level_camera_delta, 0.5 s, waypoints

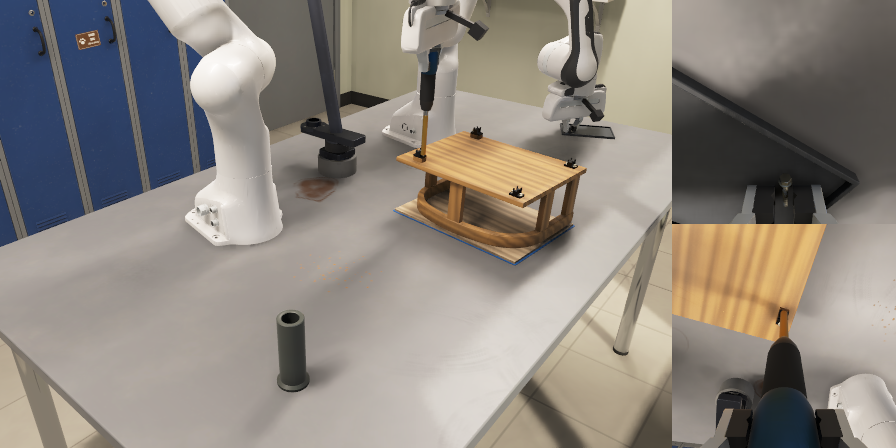R 182 279 1181, 2 100 -2, -50 -1 -87, 34. L 706 605 1729, 0 100 0, -94 0 -34, 10. Camera 620, 0 47 88, 100 0 0

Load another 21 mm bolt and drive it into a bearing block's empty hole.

R500503500500500500466 L500502500500500500501
